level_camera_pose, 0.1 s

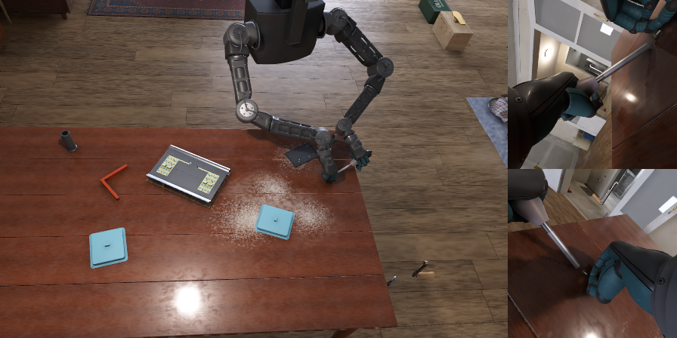R 463 1423 1023, 0 100 0, 43 -1 -90, 0, tips 18 40 106, 20 51 107, 6 44 67, -10 41 59. L 639 1394 1069, 56 73 -40, -4 50 87, 0, tips 36 -63 103, 20 -35 70, 6 -33 70, -9 -31 65. Base. Camera 1419, 6 80 59, 100 -8 0
R616856506500600500543499410000t500500500i500500500m500500500r500500500 L660849517556573460496550587000t500500500i500500500m500500500r500500500 B500500500

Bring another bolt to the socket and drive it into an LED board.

R616856506500600500543500410000t501509494i501491494r500500501 L659848518556573461496550587000t499499499i501491486m500486490r500488486
